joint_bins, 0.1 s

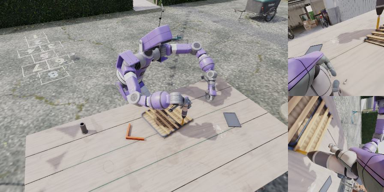R joints 99 31 -38 71 96 -87 -126, 648 -109 190, 64 44 -63, -69 68 -22, 0, tips 71 93 79, 21 35 82, 5 37 72, -12 43 47. L joints 129 54 -123 82 -49 30 159, 593 229 28, -15 -27 -95, -88 47 0, 4, tips 18 -33 106, 18 -61 108, 6 -44 75, -10 -40 66. Torso joints 324. Base. Camera 1062 -961 1063, -55 53 -64, 70 72 -1

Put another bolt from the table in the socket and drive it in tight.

128 128 128 129 128 128 129 0 128 128 128 128 128 128 128 128 128 128 128 128 128 128 128 128 128 128 128 11 128 128 128 128 128 128 128 128 128 128 128 128 128 128 128 128
